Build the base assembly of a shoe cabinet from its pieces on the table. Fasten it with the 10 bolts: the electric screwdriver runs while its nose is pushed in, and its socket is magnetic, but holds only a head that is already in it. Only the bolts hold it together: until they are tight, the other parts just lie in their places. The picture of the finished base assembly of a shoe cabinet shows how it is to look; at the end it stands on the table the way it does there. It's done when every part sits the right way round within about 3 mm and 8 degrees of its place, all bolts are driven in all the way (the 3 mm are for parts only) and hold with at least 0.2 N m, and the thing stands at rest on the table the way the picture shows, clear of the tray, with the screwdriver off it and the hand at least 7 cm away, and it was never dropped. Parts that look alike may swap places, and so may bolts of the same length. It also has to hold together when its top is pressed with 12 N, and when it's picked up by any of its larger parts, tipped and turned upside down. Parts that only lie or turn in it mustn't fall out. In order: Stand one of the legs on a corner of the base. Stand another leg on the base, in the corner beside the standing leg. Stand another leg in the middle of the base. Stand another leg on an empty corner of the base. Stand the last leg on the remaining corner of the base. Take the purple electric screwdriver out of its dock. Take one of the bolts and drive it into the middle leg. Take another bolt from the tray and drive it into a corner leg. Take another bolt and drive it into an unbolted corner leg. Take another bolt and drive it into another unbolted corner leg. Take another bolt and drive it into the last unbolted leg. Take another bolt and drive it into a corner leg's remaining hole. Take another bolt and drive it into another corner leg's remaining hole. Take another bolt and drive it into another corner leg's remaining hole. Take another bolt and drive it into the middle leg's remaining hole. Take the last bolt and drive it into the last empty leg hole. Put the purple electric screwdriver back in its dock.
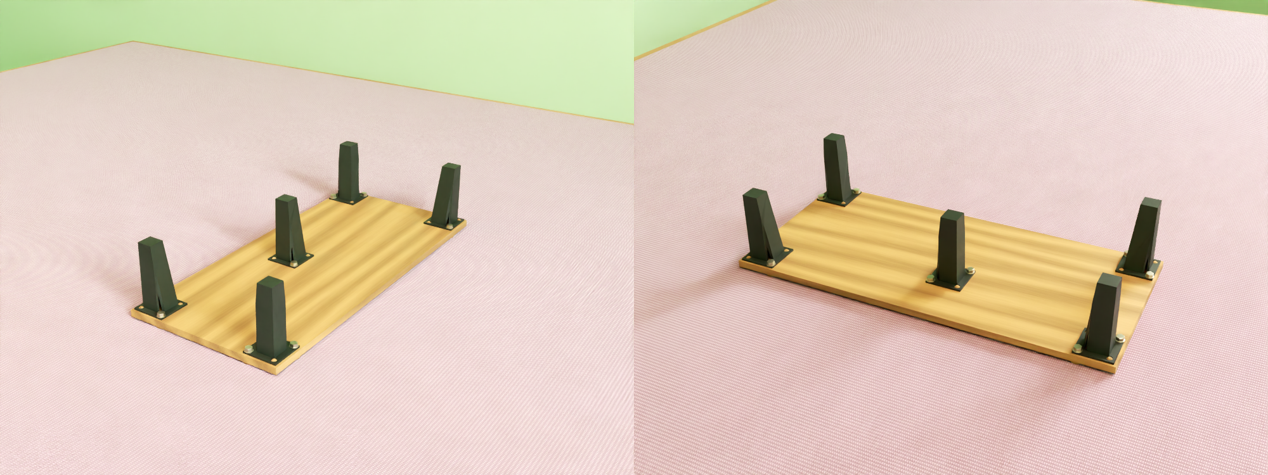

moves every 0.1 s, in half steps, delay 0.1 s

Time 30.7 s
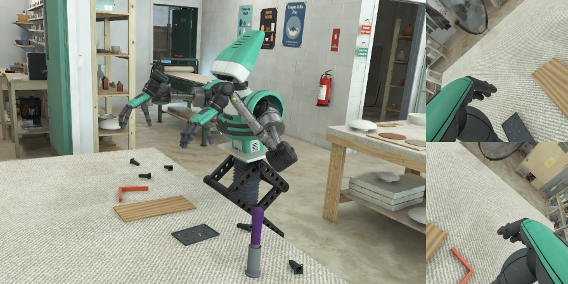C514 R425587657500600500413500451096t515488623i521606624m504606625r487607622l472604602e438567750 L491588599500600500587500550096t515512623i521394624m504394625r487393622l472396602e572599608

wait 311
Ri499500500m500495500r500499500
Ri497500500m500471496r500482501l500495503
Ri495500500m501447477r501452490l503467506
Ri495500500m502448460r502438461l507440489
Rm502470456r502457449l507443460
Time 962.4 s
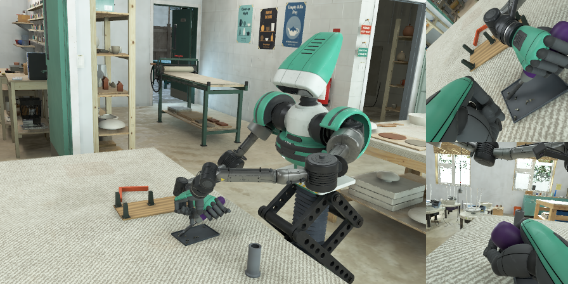C514 R522654582573566484527451417000t536562603i520535572m506536568r491533563l478531560e528630674 L491643551501600500561499421000t521456581i517453624m506457574r490460566l478461560e586585522

hold
hold
hold
hold
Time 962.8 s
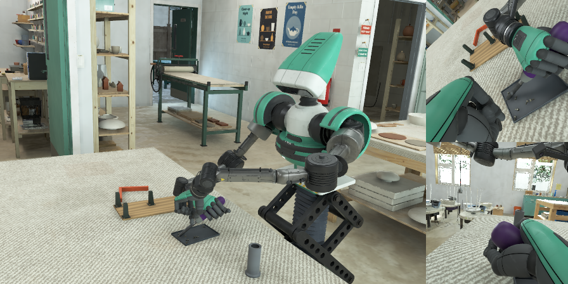C514 R522654582573566485527451417000t536562603i520535571m505536568r491532563l478531560e528630674 L491643551501600500561499421000t521456581i517453624m506457574r490460566l478461560e586585522

hold
hold
Ri501510483
hold
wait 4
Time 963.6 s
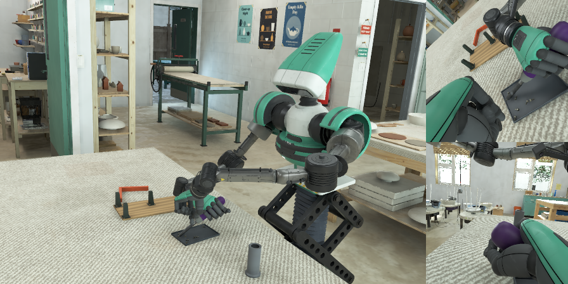C514 R522653582573566485527451417000t535562603i519535571m505536568r491532563l478531560e528630674 L491643551501600500561499421000t521456581i517453624m506457574r490460566l478461560e586585522

R500500500502498500500l500510488
R498504506512492508500
R496506510518486513500
R496504508514488512500
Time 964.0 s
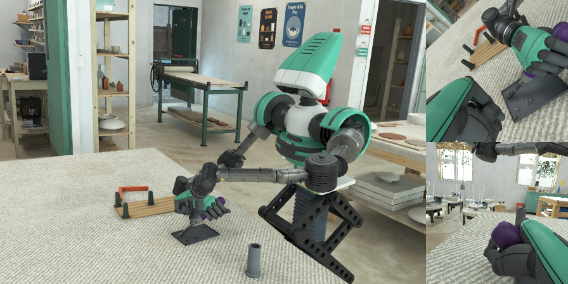C514 R522655584570571493534458416000t535562603i519535571m505536568r491532563l478531560e526628673 L491643551501600500561499421000t521456581i517453624m506457574r490460566l478461560e586585522

R498500502504496502500
R500496494490508492500i502510483
R504494488477516485500r499512492e518518511
R503492484473520481500
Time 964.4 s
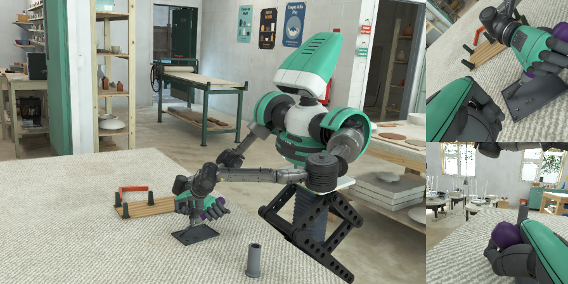C514 R522654583571570489532455416000t536562603i520535571m506536568r491532563l478531560e526628673 L491643551501600500561499421000t521456581i517453624m506457574r490460566l478461560e586585522

R502492486475518483500
R502496492484510489500l500511489
R500498498496502498500
R498502506512492506500
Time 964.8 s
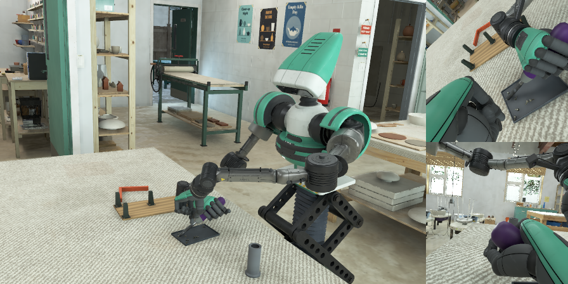C514 R522653580575561473519441421000t536562603i520535571m506536568r491532563l478531560e531632675 L491643551501600500561499421000t521456581i517453624m506457574r490460566l478461560e586585522

R498504512520486511500m500509488
R500502512516488509500
R508500512506494506500r498512492
R523500517496498508500
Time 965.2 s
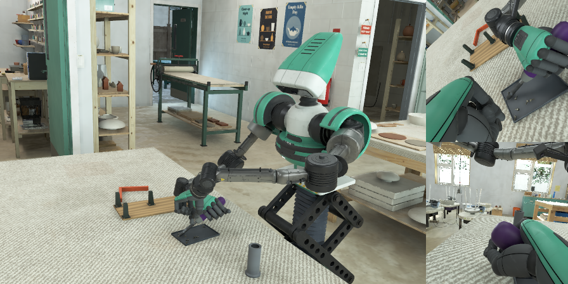C514 R523654583572567484528450418000t536562603i520535571m505536568r491533563l478532560e528630675 L491643551501600500561499421000t521456581i517453624m506457574r490460566l478461560e586585522

R535500525492500512500
R537500525490500514500
R531500517492500512500
R516498507
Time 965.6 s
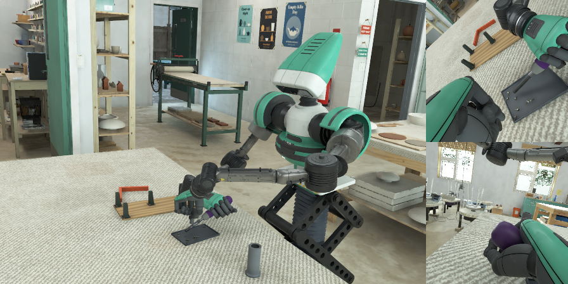C514 R529655587567572480532449420000t536562603i520535572m505536568r490533563l478532560e532633682 L491643551501600500561499421000t521456581i517453624m506457574r490460566l478461560e586585522

R504498502498500502500m501509488
hold
Rr499511491
hold
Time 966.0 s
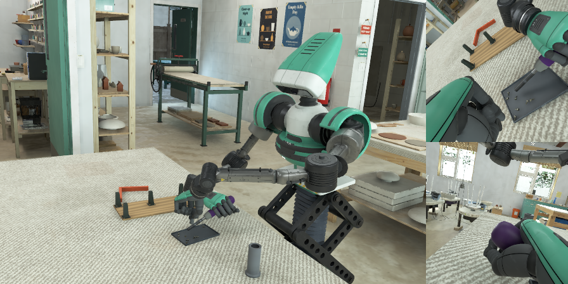C514 R530655587566572479532448421000t536562603i520535571m505536568r491532563l478532560e533633684 L491643551501600500561499421000t521456581i517453624m506457574r490460566l478461560e586585522

hold
hold
Rl499510488
hold
hold
hold
hold
hold
hold
hold
Rr499512492
hold
hold
hold
Rl500511489
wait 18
Rr499511491
hold
hold
hold
hold
Ri503510483
Rm500509488
hold
hold
hold
Ri502510483
hold
hold
hold
Rm501509488
hold
hold
hold
Ri501510483l499510488
hold
Rr498512492
hold
hold
hold
Rr499512492
hold
hold
Rl500511489
hold
Ri502510483
hold
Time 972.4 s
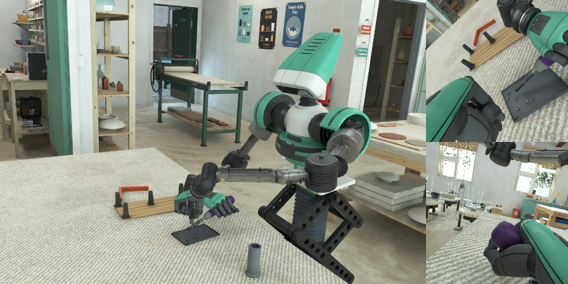C514 R530655587566572479532448421000t535562603i520535571m506536568r491532563l478531560e533633684 L491643551501600500561499421000t521456581i517453624m506457574r490460566l478461560e586585522

hold
hold
hold
hold
hold
hold
Rr499511491
hold
Rm500509488
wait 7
Rm501509488
hold
hold
Rr499512492
Ri503510484
Rl500510488
hold
hold
hold
Ri502510483
hold
hold
hold
hold
hold
R496492500504498498500
R492484496508498494500i501510483
R482466493514498486500
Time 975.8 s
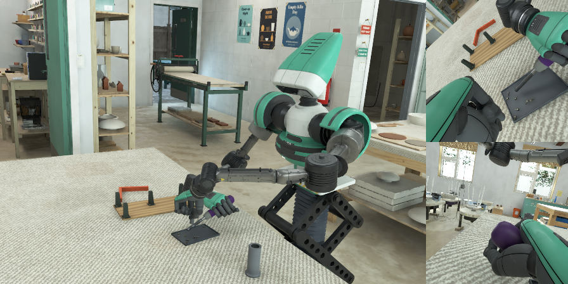C514 R529654587568571482531449420000t536562603i520535571m506536568r491532563l478531560e532633683 L491643551501600500561499421000t521456581i517453624m506457574r490460566l478461560e586585522

R474452487521496477500
R469454485521494475500r499511491
R475472485515496479500
R484492489510498490500
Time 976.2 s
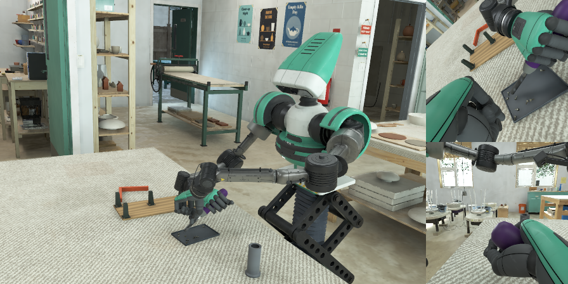C514 R524645585580560493526455414000t535562603i519535571m506536568r491532563l478531560e526628675 L491643551501600500561499421000t521456581i517453624m506457574r490460566l478461560e586585522

R490506494
R494510496
R494508496
hold
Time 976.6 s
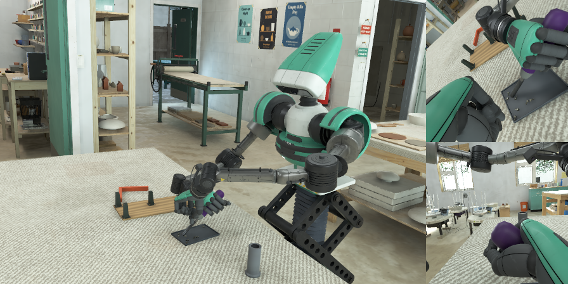C514 R522647584581559494525457413000t535562603i519535571m506536568r491532563l478531560e525627672 L491643551501600500561499421000t521456581i517453624m506457574r490460566l478461560e586585522

R498500500
Rl500511489
Ri502510483
hold
R500498500500500500500
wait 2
R500500500
R500502502m500509488r498512492
hold
Rl499510489
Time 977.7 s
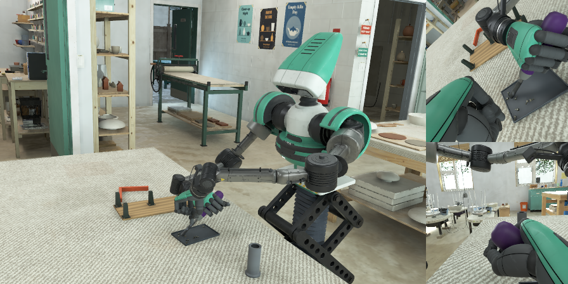C514 R522648584580559494526456414000t536562603i520535571m505536568r491532563l478532560e525627671 L491643551501600500561499421000t521456581i517453624m506457574r490460566l478461560e586585522

R500500500
hold
hold
hold
Rr499512492
hold
hold
hold
hold
Rm501509488
hold
hold
Rr499511491
hold
hold
hold
Rl500511488
hold
hold
hold
hold
hold
hold
Rr499512492
hold
hold
hold
Ri503510483
hold
hold
hold
Rl500511489
Ri502510483
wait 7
Ri501510483l499510489
hold
hold
hold
hold
Rr499511491
hold
hold
hold
Ri502510483
hold
R500498500
R498494496500502498500
R496492494
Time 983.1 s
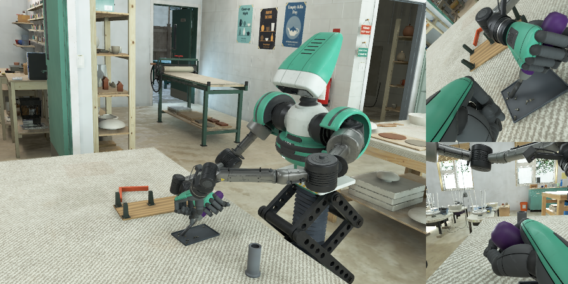C514 R522648584580559494526457414000t535562603i520535571m506536568r491532563l478531560e525627672 L491643551501600500561499421000t521456581i517453624m506457574r490460566l478461560e586585522

R496490496
R496490498l500511488
R496492498
R496496498r498512492
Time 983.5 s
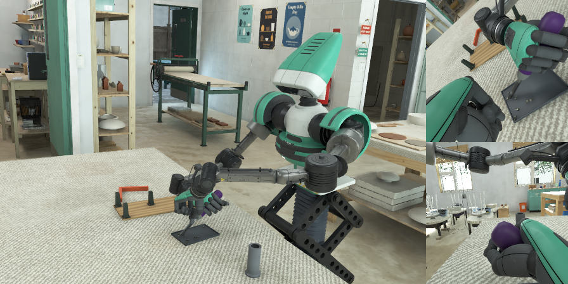C514 R521646583581558493524456413000t535562603i520535571m506536568r491532563l478531560e525627671 L491643551501600500561499421000t521456581i517453624m506457574r490460566l478461560e586585522

R496498498500500502500
hold
R498500500
R500502500
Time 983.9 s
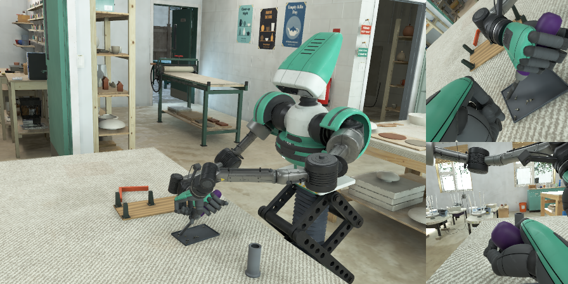C514 R520646582581558493524456413000t535562603i520535571m506536568r490532563l478531560e524626670 L491643551501600500561499421000t521456581i517453624m506457574r490460566l478461560e586585522

R500504500
hold
R500502500
R502506502498500504500
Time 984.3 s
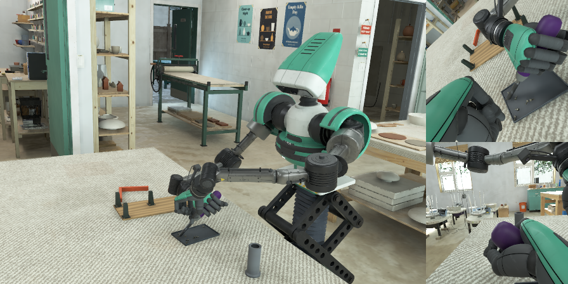C514 R520647582581558493524456413000t535562603i520535571m506536568r490532563l478531560e525626670 L491643551501600500561499421000t521456581i517453624m506457574r490460566l478461560e586585522

R504512504494500510500
R506516506492500512500r499511491
R508516504492500512500
R506516504492500512500
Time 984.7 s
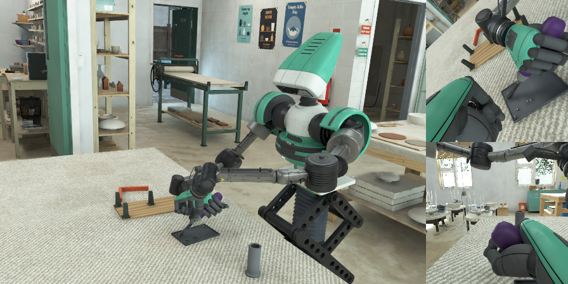C514 R521650583577563491527455415000t535562603i520535571m506536568r491532563l478531560e526628672 L491643551501600500561499421000t521456581i517453624m506457574r490460566l478461560e586585522

R504514504494500510500
R502510502496500506500
Rr499512492
hold
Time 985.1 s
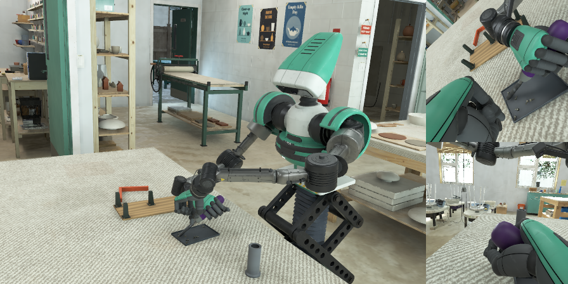C514 R521653583574567489530453417000t535562603i520535571m506536568r491532563l478531560e527628673 L491643551501600500561499421000t521456581i517453624m506457574r490460566l478461560e586585522

R498500500
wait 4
Rl499510489
hold
Ri503510483
hold
hold
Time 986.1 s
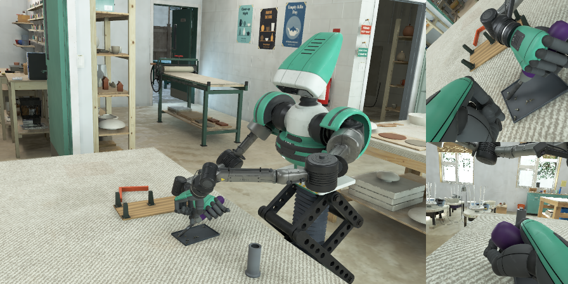C514 R521653583573567489530453417000t536562603i520535571m506536568r491532563l478531560e527629673 L491643551501600500561499421000t521456581i517453624m506457574r490460566l478461560e586585522

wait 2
Ri502510483
Rm500509489
Rl500511489
R498500500504498502500
R496502506512492512500
R494504508519486515500
R494502506512490512500
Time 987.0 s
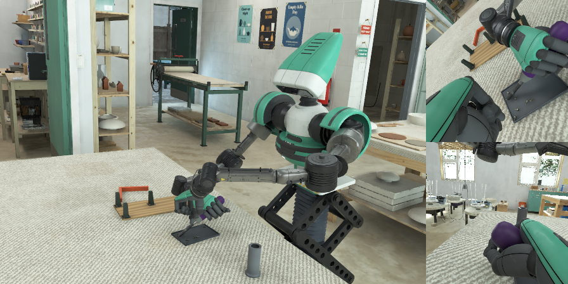C514 R521654584570571495535459416000t536562603i520535572m505536568r491532563l478532560e524627672 L491643551501600500561499421000t521456581i517453624m506457574r490460566l478461560e586585522

R498498500502498502500
R500496492488508492500i501510483r499511491e506506508
R504492486478516487500
R504492486471518483500
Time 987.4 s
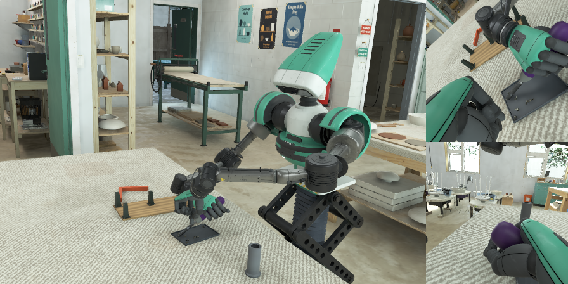C514 R521654584570571495535460416000t536562603i520535572m505536568r491532563l478532560e525627672 L491643551501600500561499421000t521456581i517453624m506457574r490460566l478461560e586585522

R502492486473516485500
R500496492484510491500m501509488
R500498498498502498500
R498502506512490510500
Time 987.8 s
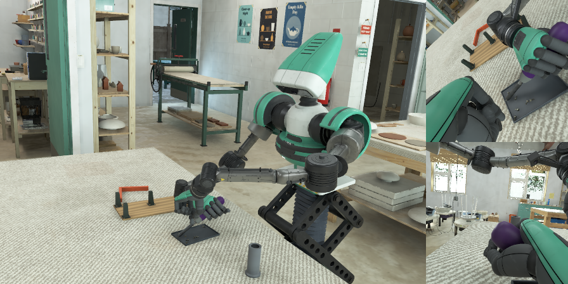C514 R522653581575562476521443421000t535562603i519535571m505536568r491532563l478532560e530631674 L491643551501600500561499421000t521456581i517453624m506457574r490460566l478461560e586585522

R496504512520484513500
R502502514514490510500i502510483
R512500514504496506500
R527498519496500510500l499510488
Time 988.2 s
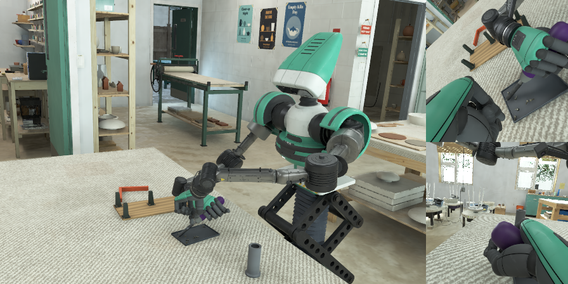C514 R521654583572568487530452417000t535562603i519535571m505536568r491532563l478532560e527629674 L491643551501600500561499421000t521456581i517453624m506457574r490460566l478461560e586585522

R535498525492500514500
R533500525490500514500
R527500517492500510500
R514498508496500506500
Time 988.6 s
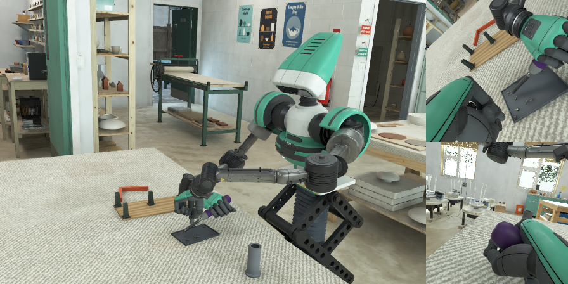C514 R528654588566573484534451420000t535562603i520535571m505536568r491532563l478531560e531632683 L491643551501600500561499421000t521456581i517453624m506457574r490460566l478461560e586585522

hold
Rl500511488
R500498502
hold
hold
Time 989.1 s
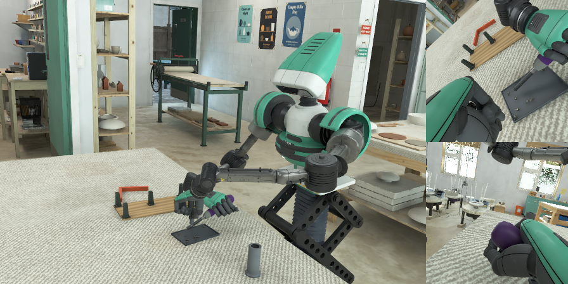C514 R529654588565574483535451420000t535562603i520535571m506536568r491532563l478531560e531632684 L491643551501600500561499421000t521456581i517453624m506457574r490460566l478461560e586585522

hold
hold
hold
R500498500
hold
hold
Rr498512492
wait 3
Rr499512492
hold
hold
Rm500509488
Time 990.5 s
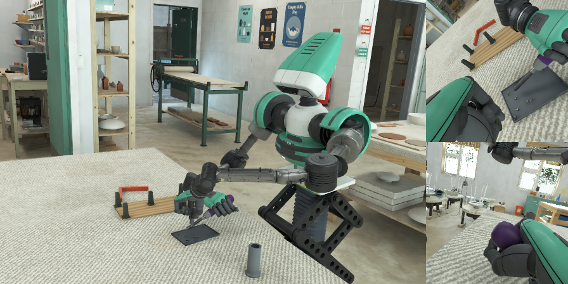C514 R529654588565574483535451420000t535562603i520535572m505536568r491533563l478531560e531632684 L491643551501600500561499421000t521456581i517453624m506457574r490460566l478461560e586585522

Rl500511489
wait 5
Rm501509488
hold
hold
hold
Rr499511491l499510488
Ri503510483
hold
hold
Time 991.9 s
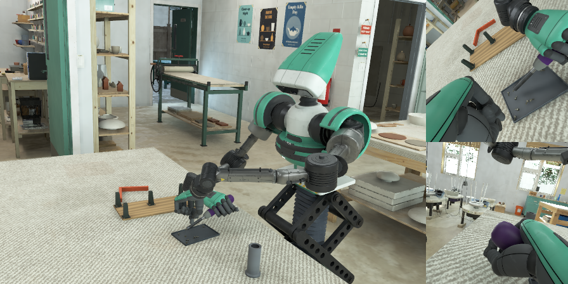C514 R529654588565574483535451420000t536562603i520535571m506536568r491532563l478531560e531632684 L491643551501600500561499421000t521456581i517453624m506457574r490460566l478461560e586585522

hold
hold
Ri502510483
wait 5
Rr499512492l500511489
hold
hold
Ri501510483
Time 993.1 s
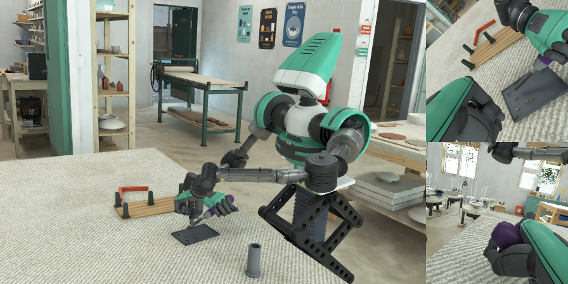C514 R529654588565574483535451420000t536562603i519535571m506536568r491532563l478531560e532632684 L491643551501600500561499421000t521456581i517453624m506457574r490460566l478461560e586585522

hold
hold
hold
hold
hold
hold
hold
Ri502510483
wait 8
Rr498511491
hold
hold
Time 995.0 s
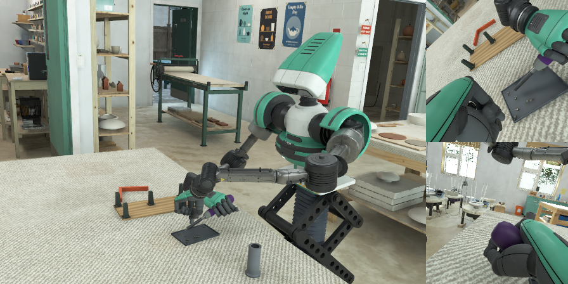C514 R529654588565574483535451420000t535562603i520535571m505536568r491532563l478531560e532632684 L491643551501600500561499421000t521456581i517453624m506457574r490460566l478461560e586585522

hold
hold
hold
Rl499510488
hold
Rr499512492
hold
Rm500509488
hold
hold
Rl500511488
hold
hold
hold
Rm501509488
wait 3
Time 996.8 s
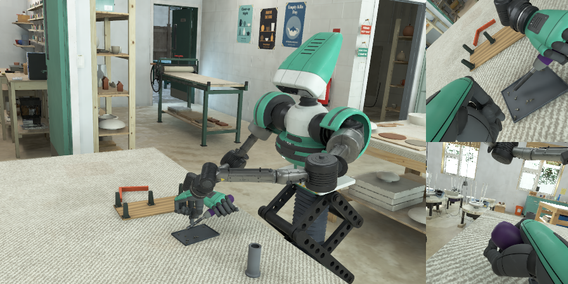C514 R529654588565574483535451420000t535562603i520535571m505536568r491532563l478531560e531632684 L491643551501600500561499421000t521456581i517453624m506457574r490460566l478461560e586585522

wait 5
Rr499512491
hold
hold
hold
Rl500511489
Ri503510483
hold
hold
hold
Ri502510483
hold
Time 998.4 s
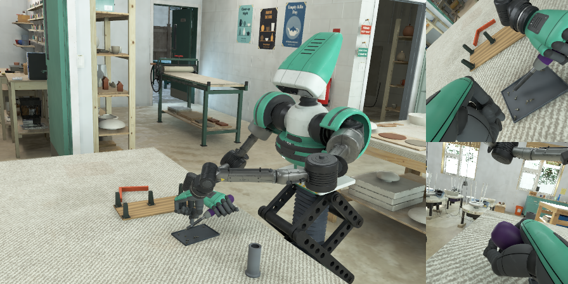C514 R529654588565574483535451420000t536562603i520535571m506536568r491532563l478532560e531632684 L491643551501600500561499421000t521456581i517453624m506457574r490460566l478461560e586585522

hold
hold
hold
hold
hold
hold
hold
Ri501510483
hold
Rr499512492
Rl499510488
hold
hold
hold
hold
Ri502510483
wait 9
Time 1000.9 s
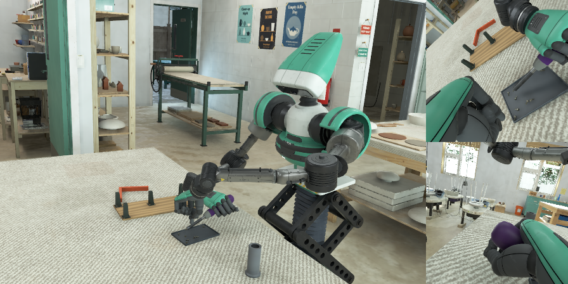C514 R529654588565574483535451420000t536562603i520535571m505536568r491532563l478531560e532632684 L491643551501600500561499421000t521456581i517453624m506457574r490460566l478461560e586585522

hold
Rl500511489
Rr498511491
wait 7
Rr499512492
hold
hold
Rm500509488
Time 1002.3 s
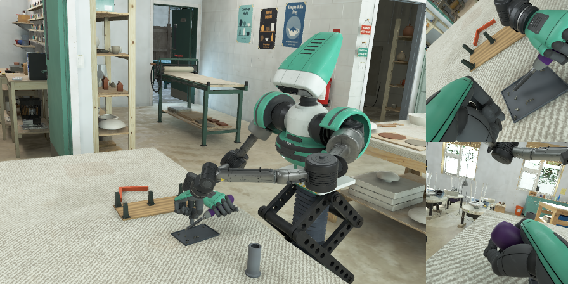C514 R529654588565574483535451420000t536562603i520535571m505536568r491532563l478532560e531632684 L491643551501600500561499421000t521456581i517453624m506457574r490460566l478461560e586585522

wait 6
Rm501509488
hold
hold
Rr499511491
hold
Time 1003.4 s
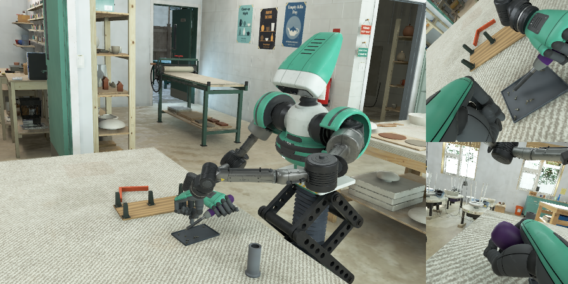C514 R529654588565574483535451420000t536562603i520535571m505536568r491532563l478531560e531632684 L491643551501600500561499421000t521456581i517453624m506457574r490460566l478461560e586585522

hold
hold
Ri503510483
hold
Rl499510488
hold
hold
Ri502510483
hold
Rr499512492
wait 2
Rl500511488
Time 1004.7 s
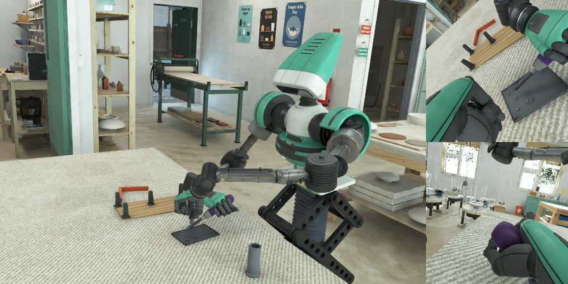C514 R529654588565574483535451420000t535562603i519535571m505536568r491532563l478531560e532632684 L491643551501600500561499421000t521456581i517453624m506457574r490460566l478461560e586585522

hold
hold
hold
Ri501510483
hold
hold
hold
hold
Rl500511489
hold
hold
hold
Ri502510483
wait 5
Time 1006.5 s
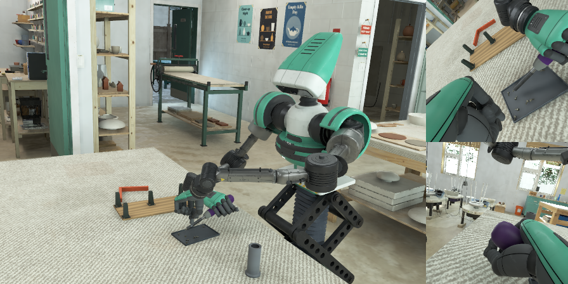C514 R529654588565574483535451420000t536562603i520535571m505536568r491532563l478531560e531632684 L491643551501600500561499421000t521456581i517453624m506457574r490460566l478461560e586585522

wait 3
Rl499510488
hold
R500494500 L500500500500496500500
R500484500 L496502502500490498500
R494472496502502500500 L492502504504480496500
R472456491508510492500 L488502508508468492500
R450444488513518484500 L486504510510456490500
